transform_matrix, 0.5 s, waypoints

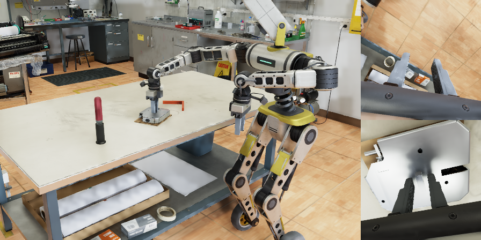R 459 -461 52, -1 0 -100, -82 -57 0, 24. L 420 196 164, 1 0 -100, 86 52 1, 38. Base. Camera 1334 1205 730, -49 -79 -37, -85 53 1
right matrix: 0.568 -0.823 -0.007 0.459 -0.823 -0.568 0.003 -0.461 -0.006 0.004 -1.000 0.052; gripper: 0.024
left matrix: -0.516 0.856 0.008 0.420 0.856 0.516 0.000 0.196 -0.004 0.007 -1.000 0.164; gripper: 0.038
base: 0.000 0.000 0.000

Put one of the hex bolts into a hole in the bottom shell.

right matrix: 0.568 -0.823 -0.010 0.459 -0.823 -0.568 -0.003 -0.462 -0.004 0.010 -1.000 0.087
